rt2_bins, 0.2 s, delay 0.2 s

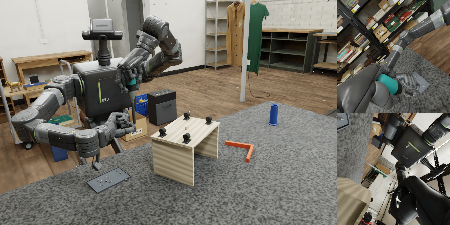R 520 -89 215, 15 99 -7, -99 16 4, 0, tips 18 39 106, 19 51 108, 7 45 64, -10 43 57, -22 41 52. L 522 -98 363, -1 0 -100, 11 99 0, 29, tips 16 -23 124, 24 -67 125, 6 -67 125, -10 -43 56, -22 -42 51. Base. Camera 1336 -492 600, -77 53 -35, 57 82 -4

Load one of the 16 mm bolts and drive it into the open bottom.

0 128 128 128 128 128 128 255 128 128 128 128 128 128 128 128 128 128 128 128 128 128 128 128 128 126 128 128 128 217 128 128 128 128 128 128 128 128 128 128 128 128 128 128 128 128 128 128
